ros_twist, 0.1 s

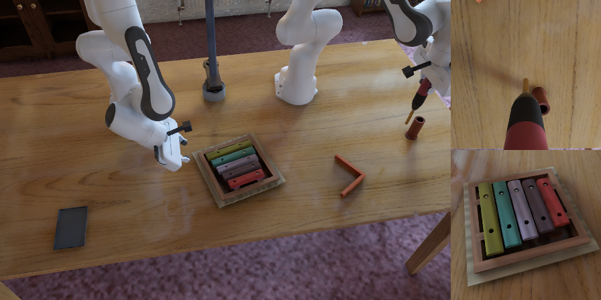R 433 -160 157, 0 71 -71, 100 -1 0, 60. L 417 650 312, 0 -1 -100, -100 0 0, 35. Camera 1261 -161 1137, -63 11 -77, 16 99 0

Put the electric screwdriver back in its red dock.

right_twist: {linear: {x: 0.000, y: 0.000, z: 0.000}, angular: {x: 0.00, y: 0.00, z: 0.00}}
right_gripper: {position: 0.060}
left_twist: {linear: {x: -0.095, y: 0.199, z: -0.017}, angular: {x: 0.00, y: 0.00, z: 0.00}}
left_gripper: {position: 0.025}
